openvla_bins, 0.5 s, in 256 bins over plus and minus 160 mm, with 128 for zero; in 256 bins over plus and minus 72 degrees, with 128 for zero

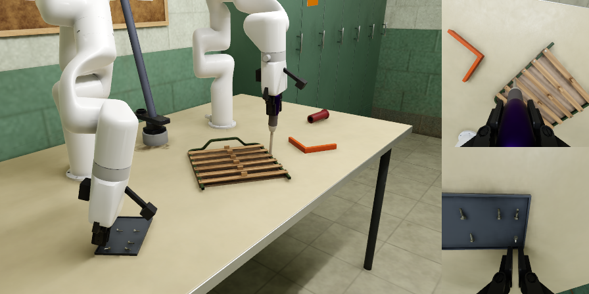R -264 191 798, -24 91 33, -3 33 -94, 8. L 173 -133 1178, 7 91 41, -54 38 -75, 36. Camera 512, -2 -93 -37

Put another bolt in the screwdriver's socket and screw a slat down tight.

128 136 133 128 129 128 26 138 153 91 159 125 134 0
